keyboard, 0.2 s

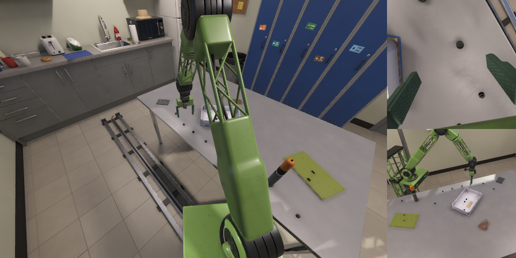R -60 647 784, 0 100 0, -95 0 -31, 104. Base. Head -4 46. Camera 745, 0 72 70, 100 0 0

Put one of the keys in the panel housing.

B -9 -9 1.5
